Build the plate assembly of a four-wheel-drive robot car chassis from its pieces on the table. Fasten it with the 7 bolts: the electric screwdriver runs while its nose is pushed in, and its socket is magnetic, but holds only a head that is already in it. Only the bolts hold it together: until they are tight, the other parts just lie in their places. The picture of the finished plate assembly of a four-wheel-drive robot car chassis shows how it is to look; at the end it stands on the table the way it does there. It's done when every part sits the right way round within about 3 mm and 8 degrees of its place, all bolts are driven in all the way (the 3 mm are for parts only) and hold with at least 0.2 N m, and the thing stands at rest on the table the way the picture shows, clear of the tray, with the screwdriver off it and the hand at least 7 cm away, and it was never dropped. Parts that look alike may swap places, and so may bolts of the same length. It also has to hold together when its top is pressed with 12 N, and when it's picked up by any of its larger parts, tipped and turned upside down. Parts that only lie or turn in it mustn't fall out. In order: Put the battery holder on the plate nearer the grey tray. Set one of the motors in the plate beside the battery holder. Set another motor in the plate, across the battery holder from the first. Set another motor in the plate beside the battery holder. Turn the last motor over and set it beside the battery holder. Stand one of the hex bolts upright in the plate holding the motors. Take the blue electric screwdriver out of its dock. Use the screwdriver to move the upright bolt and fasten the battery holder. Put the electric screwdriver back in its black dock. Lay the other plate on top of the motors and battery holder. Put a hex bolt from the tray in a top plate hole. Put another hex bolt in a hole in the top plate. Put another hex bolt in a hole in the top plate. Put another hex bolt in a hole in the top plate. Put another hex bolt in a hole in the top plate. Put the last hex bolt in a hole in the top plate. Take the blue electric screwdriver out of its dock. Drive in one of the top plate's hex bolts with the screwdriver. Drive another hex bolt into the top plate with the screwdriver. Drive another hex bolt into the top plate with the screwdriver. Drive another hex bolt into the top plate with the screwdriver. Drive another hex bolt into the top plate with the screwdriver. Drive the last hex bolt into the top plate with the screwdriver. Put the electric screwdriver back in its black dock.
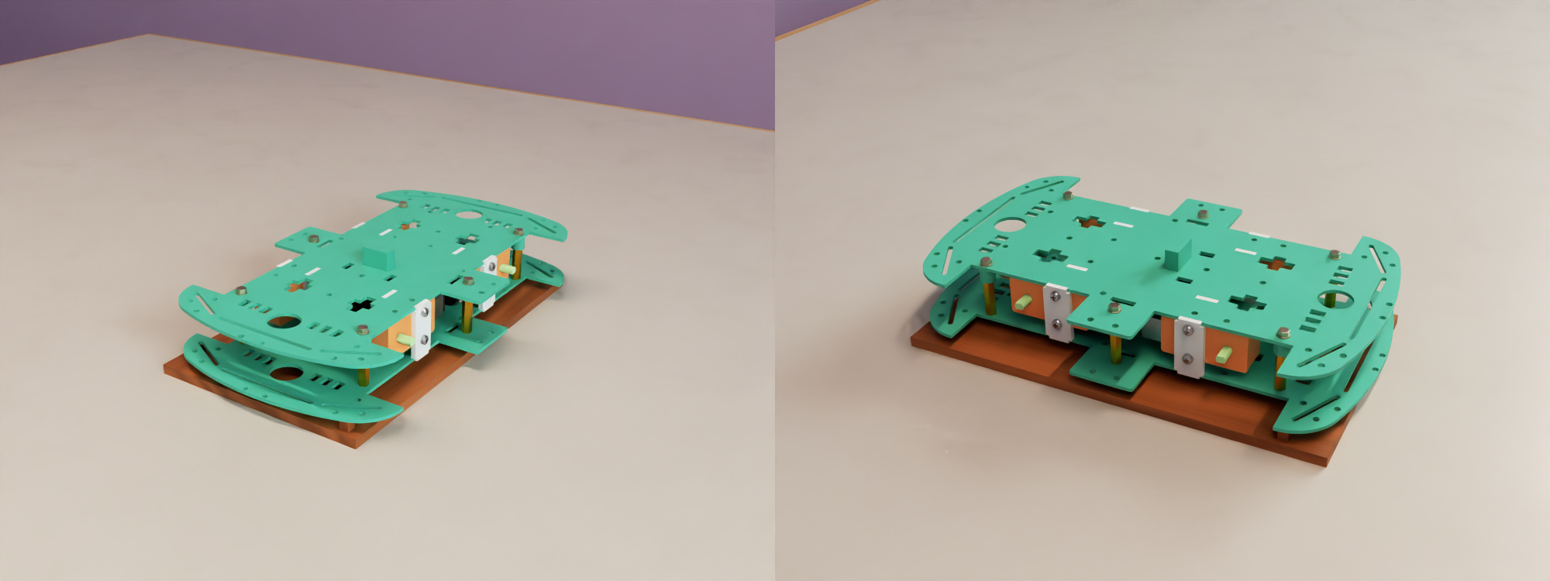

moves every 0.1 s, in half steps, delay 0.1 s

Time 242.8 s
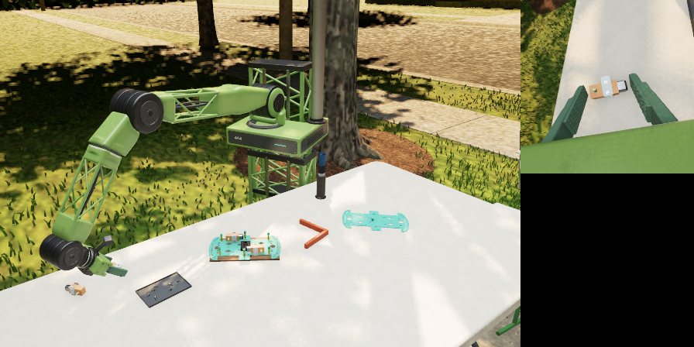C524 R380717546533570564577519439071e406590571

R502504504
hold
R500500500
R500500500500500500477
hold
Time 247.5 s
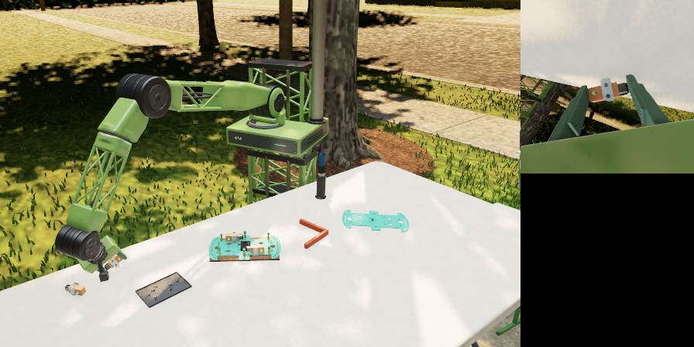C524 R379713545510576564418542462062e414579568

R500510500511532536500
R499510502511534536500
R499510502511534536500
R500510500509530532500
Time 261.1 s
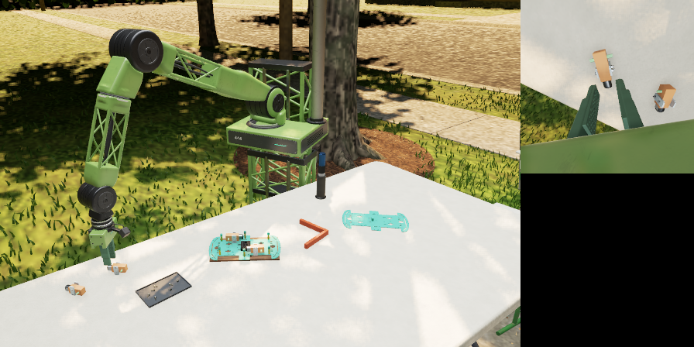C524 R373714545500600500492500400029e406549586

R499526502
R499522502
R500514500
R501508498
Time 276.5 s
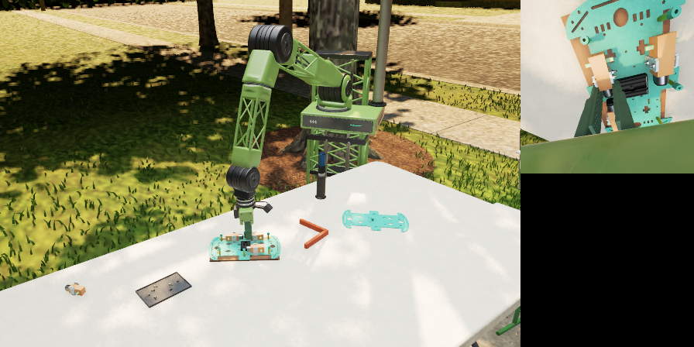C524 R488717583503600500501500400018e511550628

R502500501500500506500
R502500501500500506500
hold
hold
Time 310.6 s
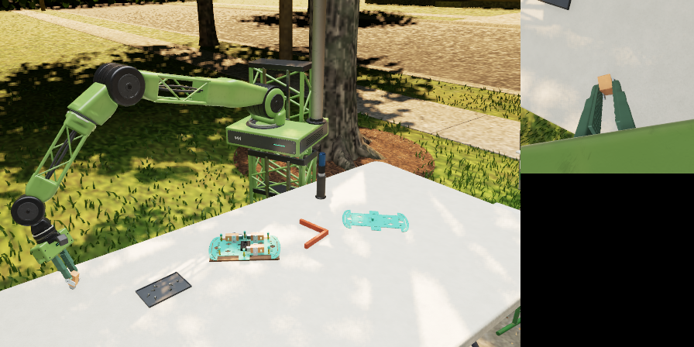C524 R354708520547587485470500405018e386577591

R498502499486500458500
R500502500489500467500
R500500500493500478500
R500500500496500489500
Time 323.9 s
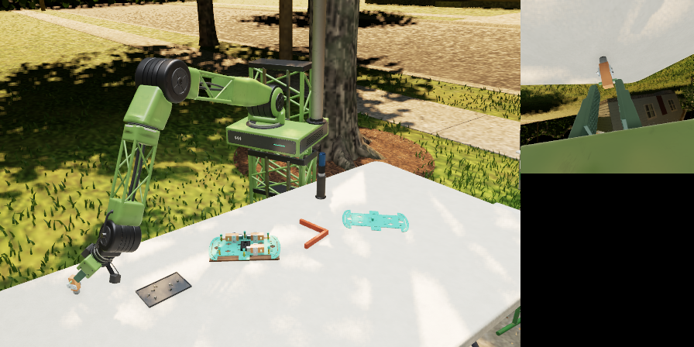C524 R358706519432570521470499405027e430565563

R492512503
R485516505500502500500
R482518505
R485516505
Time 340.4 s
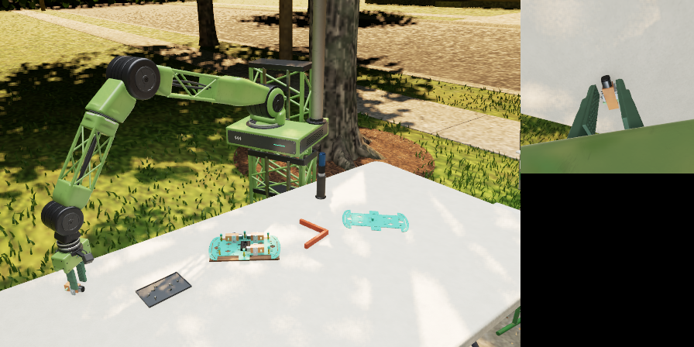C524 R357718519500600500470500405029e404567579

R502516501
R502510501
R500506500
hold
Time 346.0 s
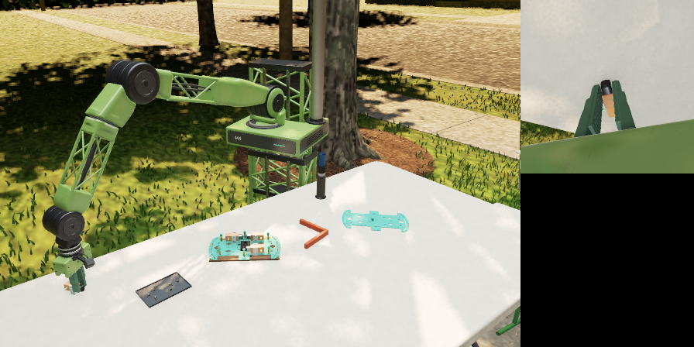C524 R357719519500600500470500405018e404568579

R515462510500492500500
R524454515500488500500
R530454521500486500500
R531458522500484500500
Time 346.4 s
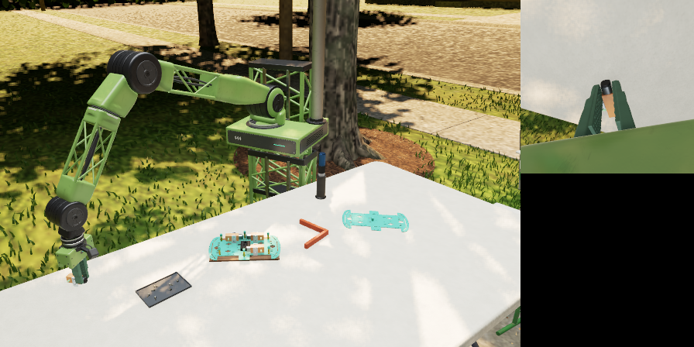C524 R361712521500600500476500403018e406560580

R525468520501486498500
R518480513501492498500
R510488506500496500500
hold
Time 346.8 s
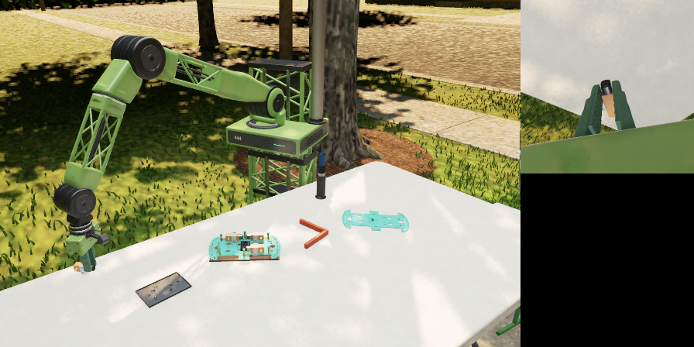C524 R366705525500600500485500401018e409551582

hold
hold
hold
hold
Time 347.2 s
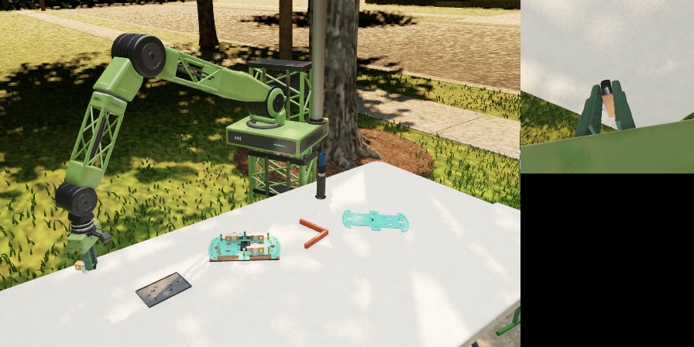C524 R367705526500600500486500401018e410550583

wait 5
B496502501
B488505503
B479509505
B471514507
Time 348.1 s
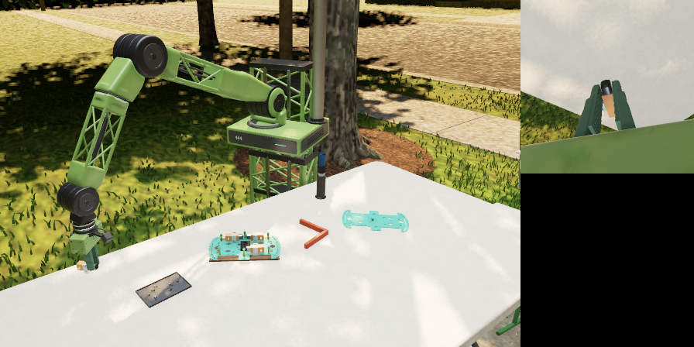C524 R371705527500600500486500401018e415550585

B463518508
B456521510
B451524511
B447527512
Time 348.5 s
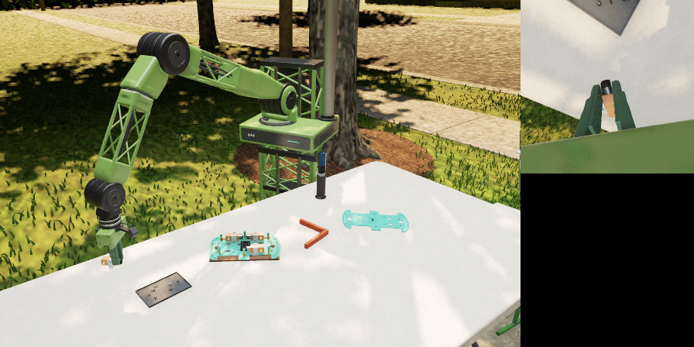C524 R392705534500600500489500401018e437550594

B443529513
B441530514
B441531514
B443532514
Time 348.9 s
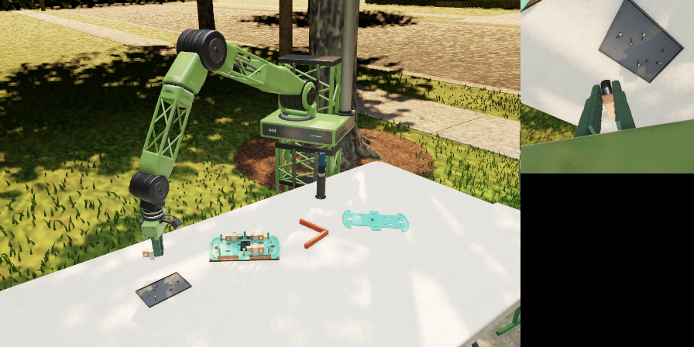C524 R424704545500600500493500400018e467550606

B445532514
B448530513
B452528511
B458525510
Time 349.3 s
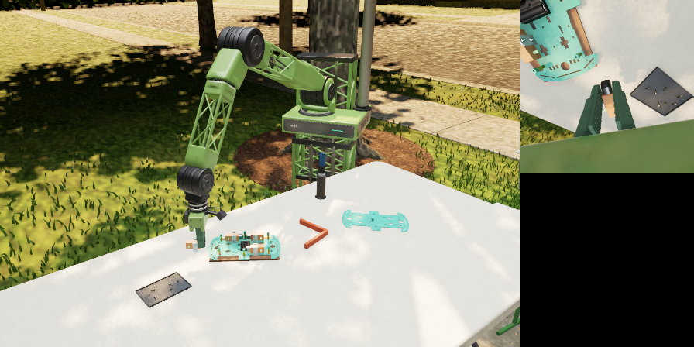C524 R456704555499600500497500400018e495550618

B464522509
B471518507
B479514505
B487509503
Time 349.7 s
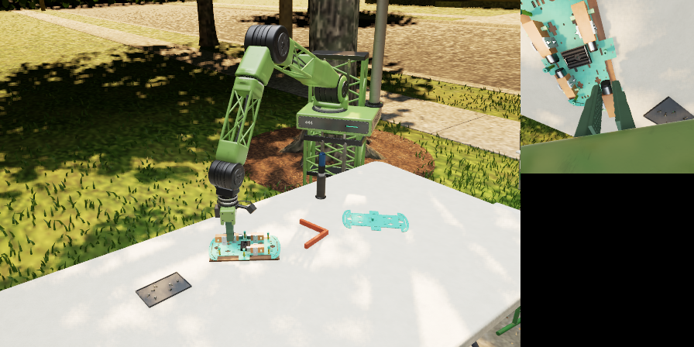C524 R474704562499600500500500400018e509550624

hold
hold
hold
hold
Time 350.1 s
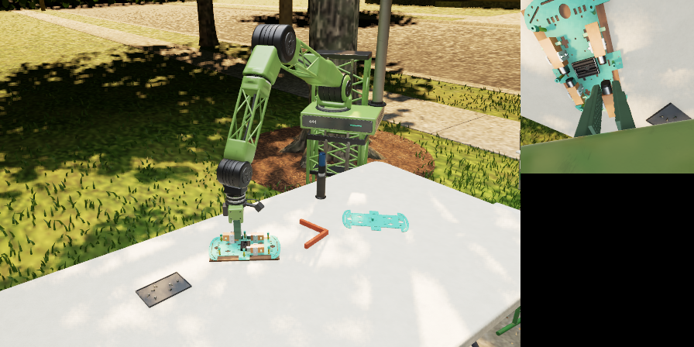C524 R478705563500600500500500400018e513550626

hold
hold
hold
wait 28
R500506500500500503500
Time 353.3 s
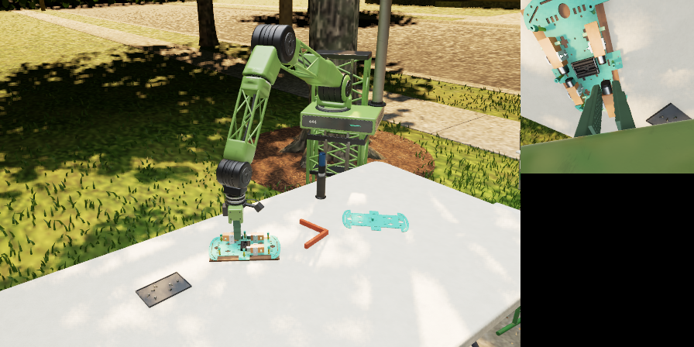C524 R479705563500600500500500400018e513550626

R500516500499500507500
R502530501501500511500
R502540501499500513500
R501542498501500508500
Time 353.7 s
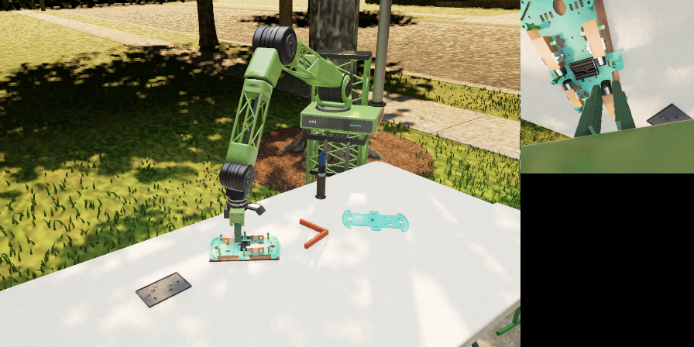C524 R479709563494600500500500400018e514554623

R500536500
R500526500
R500512500
R500504500
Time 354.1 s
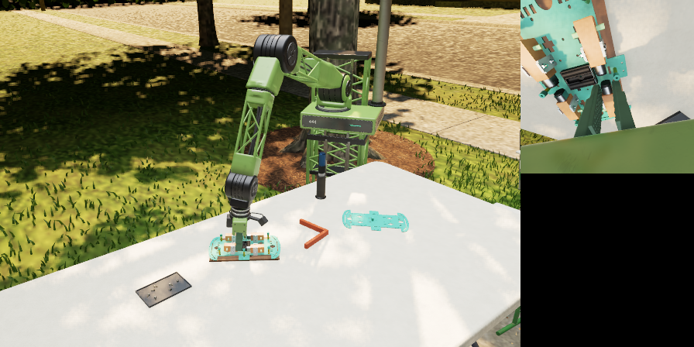C524 R479716563491600500500500400018e514558621

R500504500
R500504500
R500504500
hold
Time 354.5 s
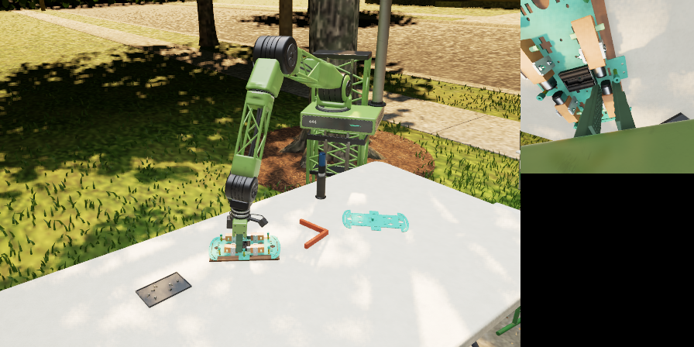C524 R479717563491600500500500400018e514559621

R499502502
R500502503
hold
hold
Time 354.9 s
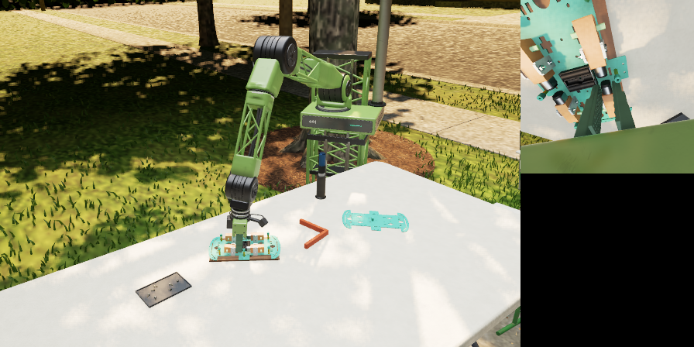C524 R479717564491600500500500400018e514559621

R500500503
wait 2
R500500500
R501500498
R503502500500500497500
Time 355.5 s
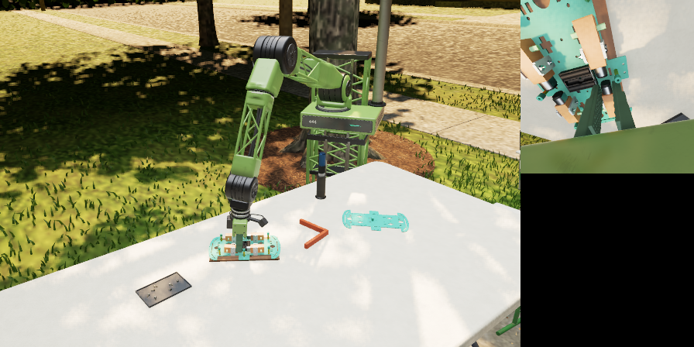C524 R479717564491600500500500400018e514559621

R503502500500500494500
R500502500500500494500
R501500498500500494500
R501500498501500493500
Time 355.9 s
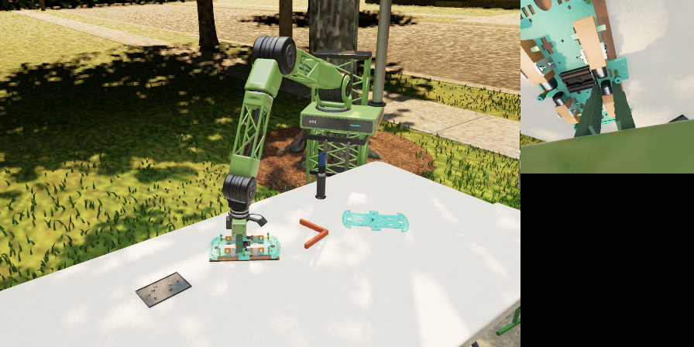C524 R479718563495600500500500400018e513559622

R500500500501500493500
R500502500500500494500
R499502502
hold
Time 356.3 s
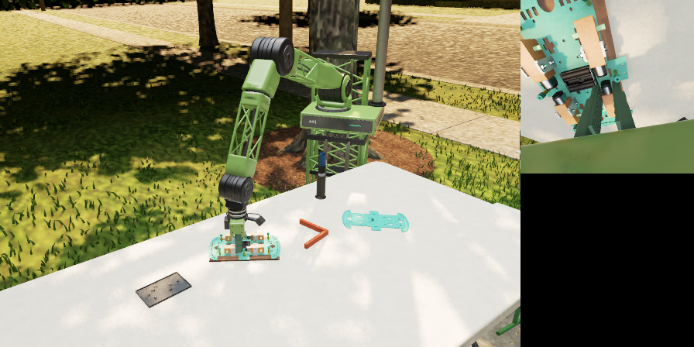C524 R479717563499600500500500400018e511560622

hold
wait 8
R499502502500500500515
R499502502500500500509
hold
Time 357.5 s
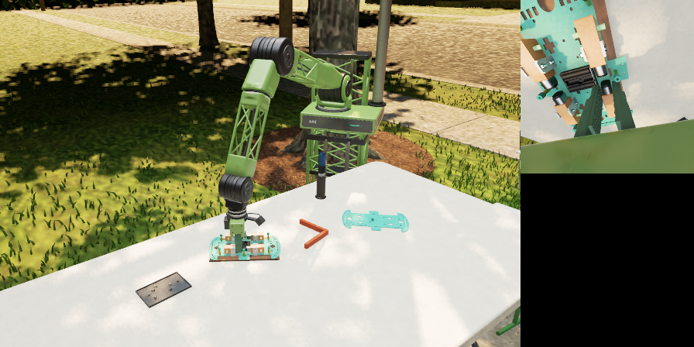C524 R479718564499600500500500400028e511560622

hold
hold
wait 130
R500494500
R500488500
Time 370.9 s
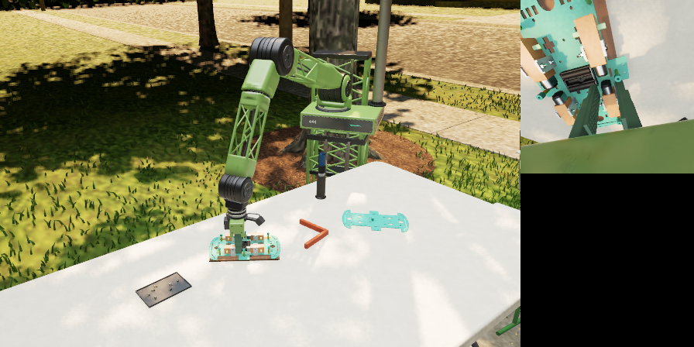C524 R479718564499600500500500400027e511559622

R500478500
R500470500
R500464500
R500466500
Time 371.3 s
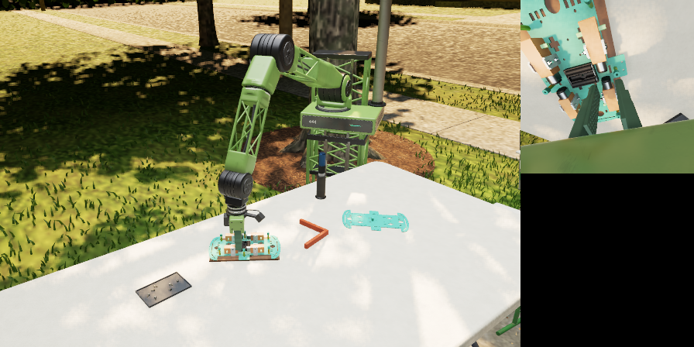C524 R479713564499600500500500400027e512556624

R500476500
R498486499
R498492499
hold
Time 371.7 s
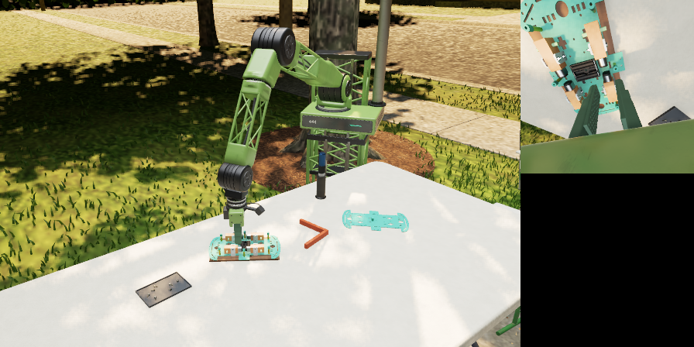C524 R479707564499600500500500400027e513552625

hold
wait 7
B503498500
B512492500
B522485500
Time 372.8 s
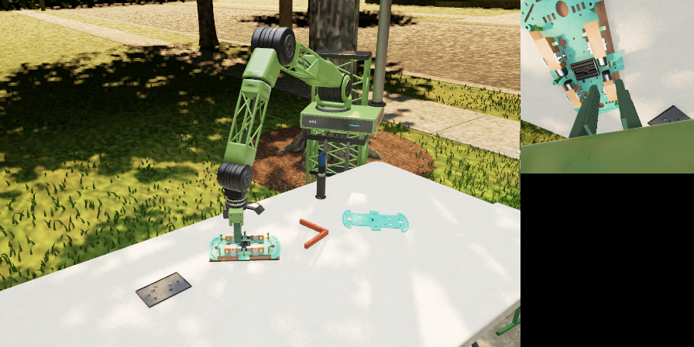C524 R478707563499600500500500400027e511552624

B532479500
B540474500
B546470500
B551467500
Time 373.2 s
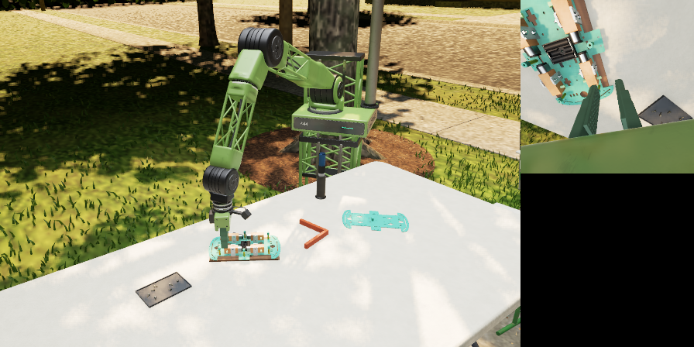C524 R463707553499600500500500400027e494552612

B553466500
B552466500
B549467500
B545471500
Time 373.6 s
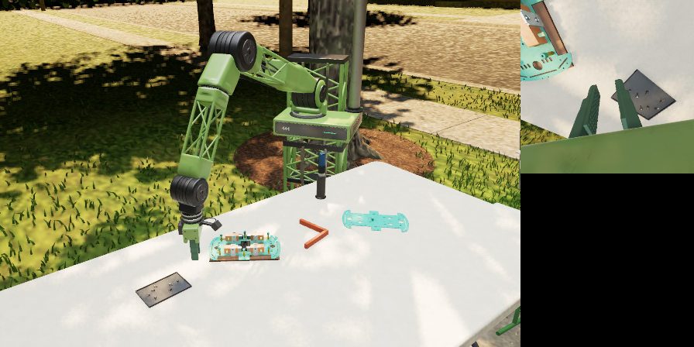C524 R440707537499600500500500400027e471552597

B539475500
B531480500
B521486500
B511493500
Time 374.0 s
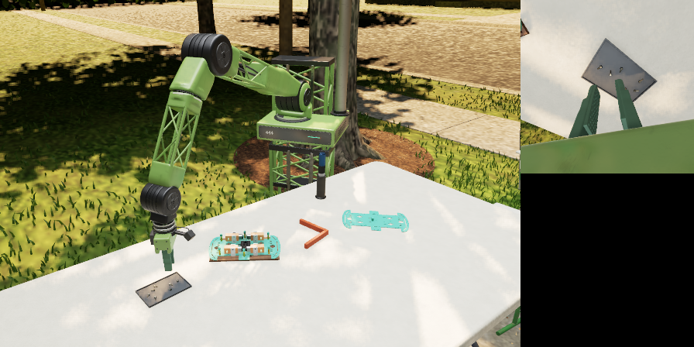C524 R424707526499600500500500400027e457552587

R502498501
hold
hold
hold
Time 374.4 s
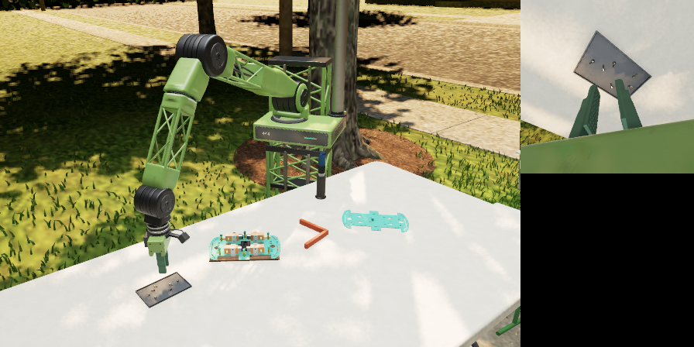C524 R423707525499600500500500400027e457552586

hold
hold
hold
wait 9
R500500500500500500506
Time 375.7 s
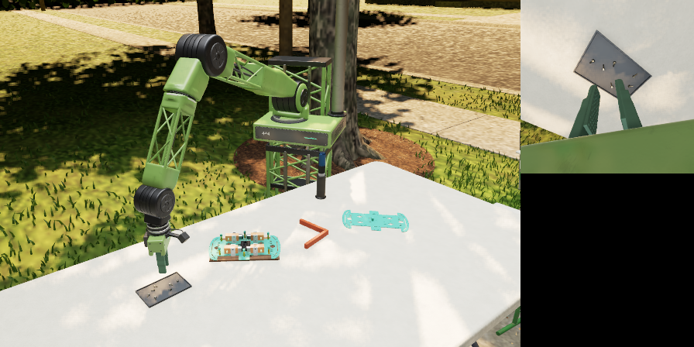C524 R423707525499600500500500400027e457552586

R496502499
R491508498500502500520
R484514497500506500500
R476522494500508500513
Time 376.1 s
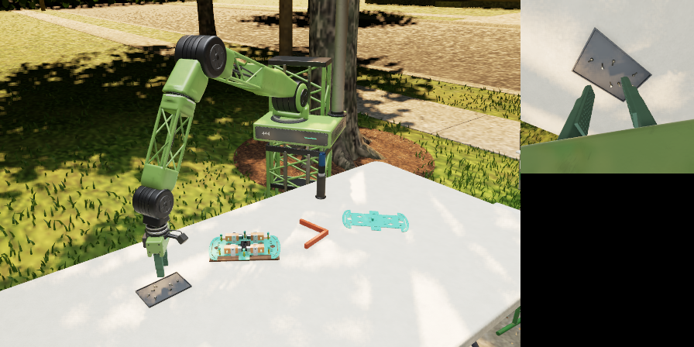C524 R421709524499600500498500400048e455554586

R470528492500508500500
R471528491500508500500
R477520493500508500500
R483514495
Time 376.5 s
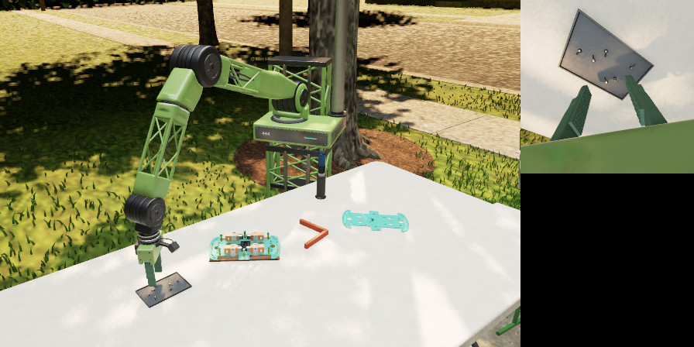C524 R415714523500600500492500400058e451561585

R491508498500502500500
R498502499500500500505
hold
R500500500500500500497
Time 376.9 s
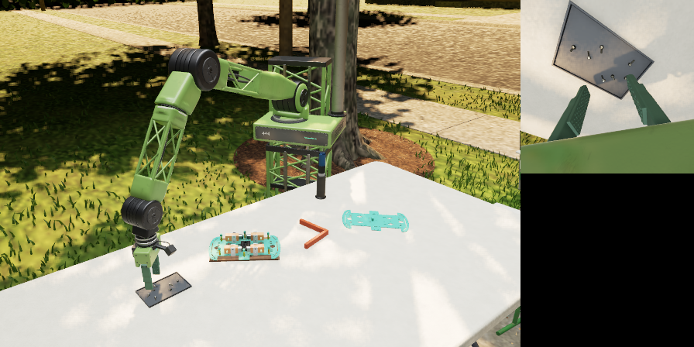C524 R414715522500600500491500400064e450562585

hold
hold
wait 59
R500500500500500500497
R500500500500494500500
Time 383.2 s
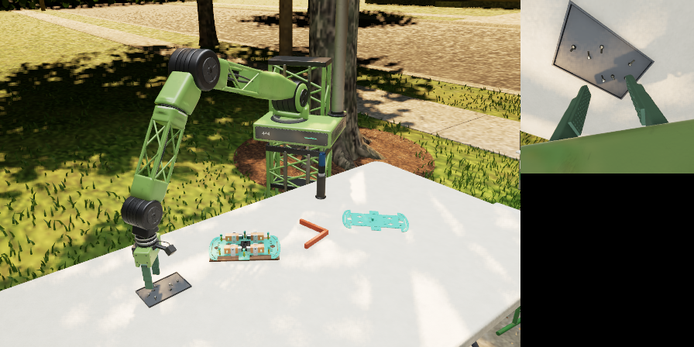C524 R414715522500600500491500400060e450562585

R500500497500486500490
R501500496500476500500
R502502494500464500485
R502502491500456500500
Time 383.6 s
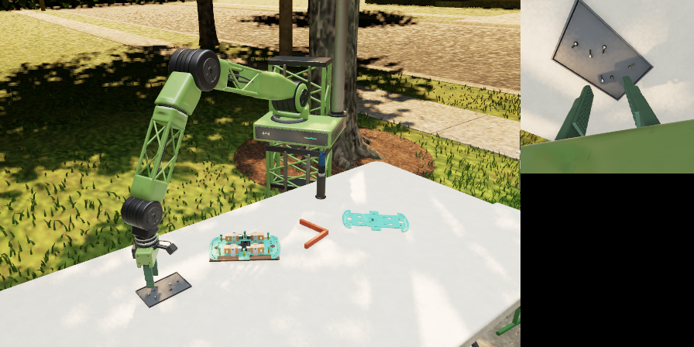C524 R414715522500600500506500400046e451562585

R504502490500450500495
R504502490498448499500
R504502490498450499494
R502504489500450500500
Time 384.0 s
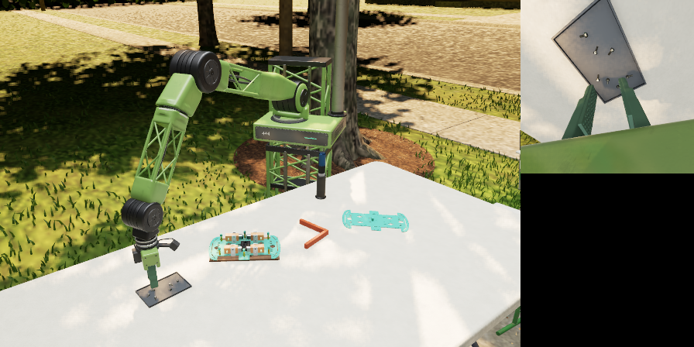C524 R415716519500600500547500412032e451564584

R502504489500448500496
R504502490500448500500
R502502491500448500500
R504502490498448499500
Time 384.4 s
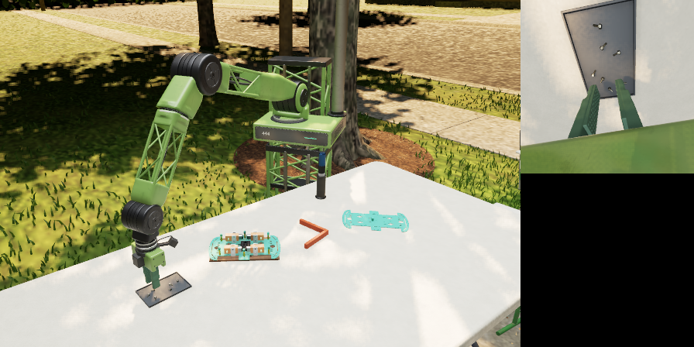C524 R415716517500600500578500437028e452566583

R504504490498450499500
R504502490500450500500
R504502490500448500503
R502502491500448500503
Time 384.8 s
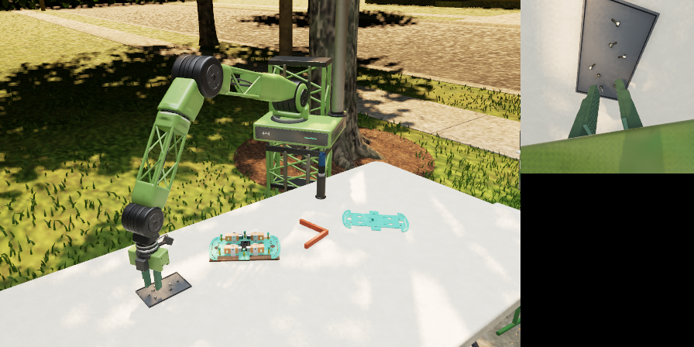C524 R416717515500600500596500473029e453567582

R502502491498450499497
R504502490498450499500
R502500491499450502500
R502500491499454502500
